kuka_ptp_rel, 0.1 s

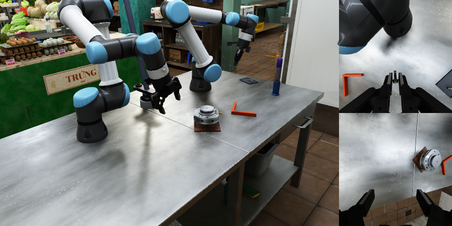R joints -9 -12 119 104 70 -9, 463 -264 231, -1 34 -94, 1 94 34, 85. L joints -63 -30 132 84 92 -43, 260 530 190, -17 -27 -95, -36 91 -20, 13. Camera 1184 -959 673, -65 62 -43, 70 71 -4

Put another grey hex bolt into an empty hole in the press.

L: PTP_REL {A1 1.78, A2 -4.04, A3 1.48, A4 -0.77, A5 -2.09, A6 0.29}
L: GRIP(0.5)
